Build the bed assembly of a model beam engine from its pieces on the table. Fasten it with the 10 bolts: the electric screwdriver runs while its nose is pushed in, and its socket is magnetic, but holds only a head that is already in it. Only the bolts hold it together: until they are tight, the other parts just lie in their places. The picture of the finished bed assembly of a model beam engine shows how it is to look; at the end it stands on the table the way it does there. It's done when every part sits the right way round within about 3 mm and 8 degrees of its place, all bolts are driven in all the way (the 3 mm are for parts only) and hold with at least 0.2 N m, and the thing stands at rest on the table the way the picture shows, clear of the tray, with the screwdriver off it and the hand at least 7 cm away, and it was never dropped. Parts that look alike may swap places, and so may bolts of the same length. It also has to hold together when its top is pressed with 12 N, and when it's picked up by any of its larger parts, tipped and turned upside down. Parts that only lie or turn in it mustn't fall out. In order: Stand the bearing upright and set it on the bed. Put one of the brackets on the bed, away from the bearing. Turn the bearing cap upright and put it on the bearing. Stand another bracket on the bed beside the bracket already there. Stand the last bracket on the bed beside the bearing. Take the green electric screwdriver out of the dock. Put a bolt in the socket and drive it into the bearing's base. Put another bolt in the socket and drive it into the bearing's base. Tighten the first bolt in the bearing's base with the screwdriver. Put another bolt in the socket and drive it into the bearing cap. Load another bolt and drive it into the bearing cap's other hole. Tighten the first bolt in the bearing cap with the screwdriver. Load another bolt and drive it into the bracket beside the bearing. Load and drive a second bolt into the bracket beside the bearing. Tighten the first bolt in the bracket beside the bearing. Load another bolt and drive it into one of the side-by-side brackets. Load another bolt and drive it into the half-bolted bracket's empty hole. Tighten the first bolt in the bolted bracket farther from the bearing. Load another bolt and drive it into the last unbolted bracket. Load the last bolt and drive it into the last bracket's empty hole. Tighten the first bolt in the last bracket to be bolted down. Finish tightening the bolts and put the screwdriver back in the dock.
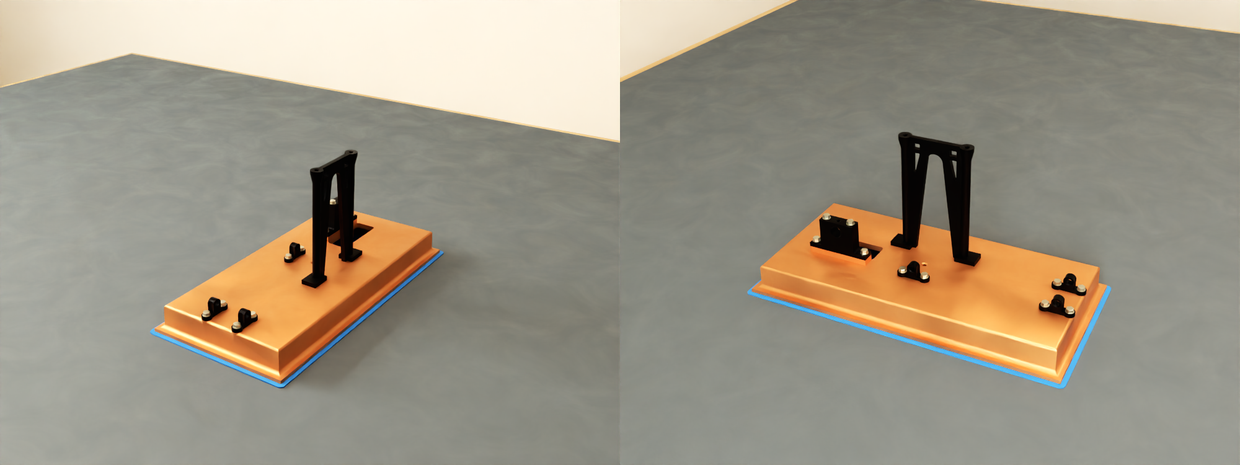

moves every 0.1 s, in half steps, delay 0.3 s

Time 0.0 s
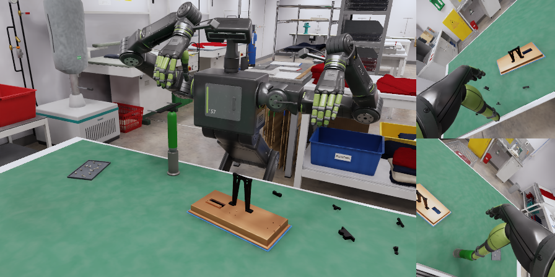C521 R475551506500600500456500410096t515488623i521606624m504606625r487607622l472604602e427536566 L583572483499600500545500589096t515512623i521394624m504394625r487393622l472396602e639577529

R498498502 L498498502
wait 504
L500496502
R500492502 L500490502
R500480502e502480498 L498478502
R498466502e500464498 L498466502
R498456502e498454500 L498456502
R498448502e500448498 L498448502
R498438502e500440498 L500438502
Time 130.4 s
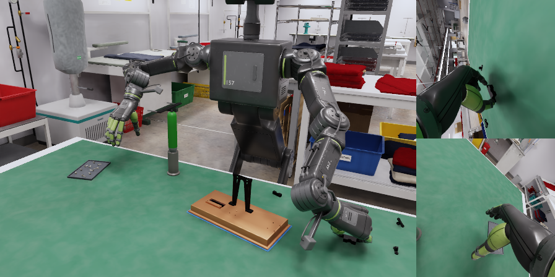C521 R427607526500600500455500411096t515488623i521606624m504606625r487607622l472604602e416564622 L594637426529575560411499545024t515481625i515426625m506457574r490460566l478461560e588577476

L502498502
hold
hold
hold
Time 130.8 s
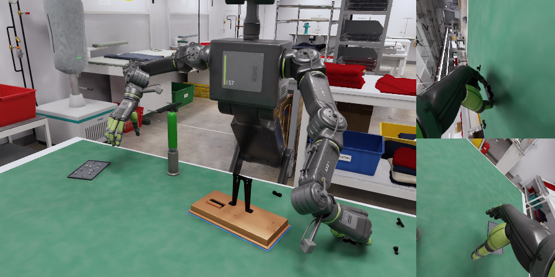C521 R427607526500600499455500411096t515488623i521606624m504606625r487607622l472604602e416564622 L594638427530575560411500545024t514481625i515426625m506457574r490460566l478461560e587577476

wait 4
Lt500495500i500503500
Lt500493500i500505500
hold
Lt501500500i500502500
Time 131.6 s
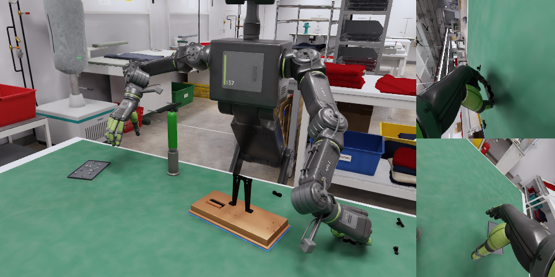C521 R427607526500600500455500411096t515488623i521606624m504606625r487607622l472604602e416564622 L595638427529575560411500545024t515480625i515426625m506457574r490460566l478461560e587577476

Lt501495499i501504499m500500499r500500499l500500499
Lt501490498i501509498m500500497r500500497l501500498
Lt501487497i501512497l501500497
Lm500500497r500500497
Lm500500497r500500497l501500497
Lm500500497r500500497
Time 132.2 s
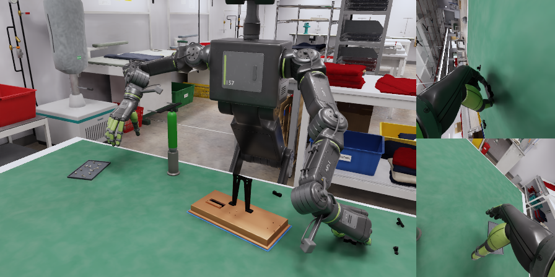C521 R427607526500600500455500411096t515488623i521606624m504606625r487607622l472604602e416564622 L595638427529575560411499545021t515478625i515427625m506457573r490460565l478461559e587577476

Lm500500497r500500497l500500498
Lm500500497r500500497l500500498
Lm500500497l500500498
Lm500500497r500499497l500499498
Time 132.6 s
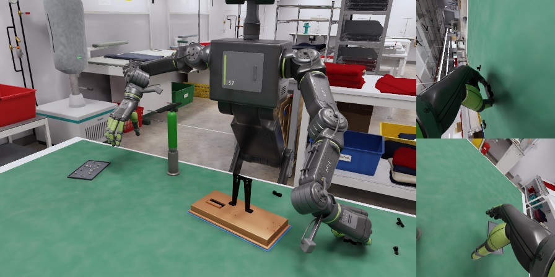C521 R427607526500600500455500411096t515488623i521606624m504606625r487607622l472604602e416564622 L595638427529575560411499545021t515478625i515427625m506457569r490460561l479461555e587577476

Lm500500497l500499498
Lm500499498
Lm500499498r500499499l500499499
Lm500499499l500499499
L502486502498500502500m500499499r500499499
L502474500493500503500r499499499
L504472501482500507500e564482497
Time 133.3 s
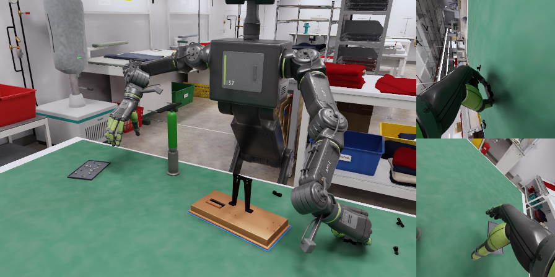C521 R427607526500600500455500411096t515488623i521606624m504606625r487607622l472604602e416564622 L595638427529575560411499545021t515478625i515427625m506456563r490459557l478459552e587577476

L503482507473500513500r500499499
L504490513471498515500e585492513
L504492511469498517500
L505490507469500517500
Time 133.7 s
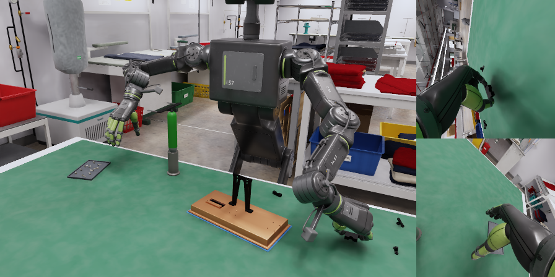C521 R427607525500600500455500411096t515488623i521606624m504606625r487607622l472604602e416564622 L595634426527581552411500545022t515478625i515427625m506455563r490458556l478459551e595576476

L503490507469500517500
L503494507469500517500t501487497
L503494507469500517500
L502494509469500517500
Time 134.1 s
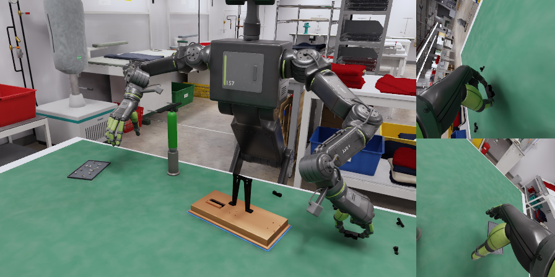C521 R427607526500600500455500411096t515488623i521606624m504606625r487607622l472604602e416564622 L595633427514595528411500545022t515478625i515427625m506455563r490457556l478459551e617575481

L502496509469500517500
L502496509469500517500
L504496509467500516500
L504498509467500516500
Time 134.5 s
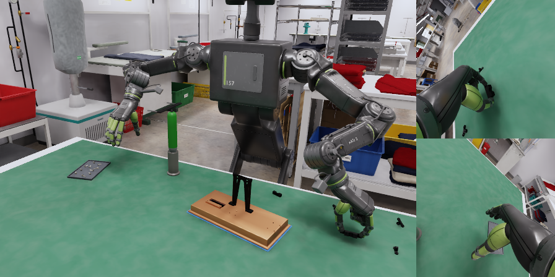C521 R427607525500600500455500411096t515488623i521606624m504606625r487607622l472604602e416564621 L595633428503600507411499545022t515478625i515427625m506455563r490457556l478459551e626575486

L502498509469500517500
L502498509469500517500e536480525
L504498509469500517500
L504498509469500517500
